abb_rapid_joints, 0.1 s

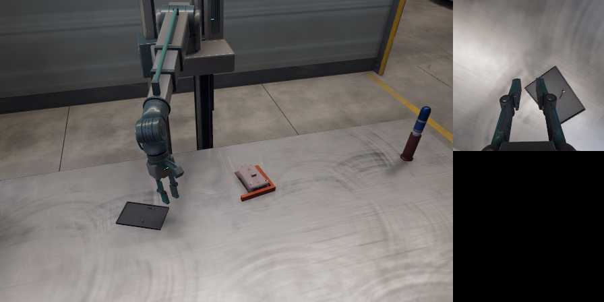R joints 16 83 119 119 10 -73 131, 763 -164 90, 21 12 -97, 51 -86 0, 24. Torso joints 670. Base. Camera 1572 -205 888, -76 21 -62, 26 97 1
MoveAbsJ [15.9,82.7,119.3,118.5,10.2,-72.9,131.3], vmax, fine, tool0;
g_MoveTo 24.1;
Set_torso [670.0];
Set_base [0.0,0.0,0.0];

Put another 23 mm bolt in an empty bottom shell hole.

MoveAbsJ [17.5,82.4,132.9,132.0,4.9,-76.2,139.4], vmax, fine, tool0;
g_MoveTo 28.1;
Set_base [0.0,-0.2,0.0];
